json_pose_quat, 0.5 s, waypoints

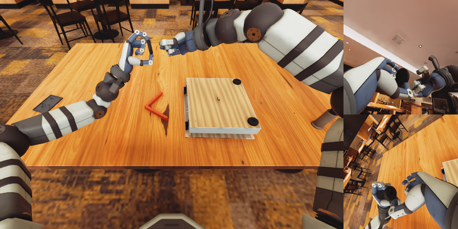R 578 38 334, -15 98 -15, 81 4 -59, 31, tips 13 10 91, 13 70 92, 5 36 62, -9 34 55. L 578 59 332, 15 -98 16, -57 -21 -79, 23, tips 14 -15 91, 14 -63 91, 5 -38 53, -8 -36 46. Base. Head 0 50. Camera 132 0 551, 64 0 -77, 0 -100 0
{"right": {"position": [0.578, 0.038, 0.334], "rotation": [0.602, -0.649, -0.394, -0.248], "gripper": 0.031, "thumb": [0.013, 0.010, 0.091], "index": [0.013, 0.070, 0.092], "middle": [0.005, 0.036, 0.062], "ring": [-0.009, 0.034, 0.055]}, "left": {"position": [0.578, 0.059, 0.332], "rotation": [0.183, 0.249, -0.600, 0.738], "gripper": 0.023, "thumb": [0.014, -0.015, 0.091], "index": [0.014, -0.063, 0.091], "middle": [0.005, -0.038, 0.053], "ring": [-0.008, -0.036, 0.046]}, "base": [0.000, 0.000, 0.000], "head": [-0.001, 0.872]}

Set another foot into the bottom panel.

{"right": {"position": [0.574, 0.074, 0.331], "rotation": [0.599, -0.641, -0.406, -0.257]}, "left": {"gripper": 0.008, "thumb": [0.014, -0.019, 0.090], "index": [0.014, -0.059, 0.090], "middle": [0.005, -0.037, 0.053]}}
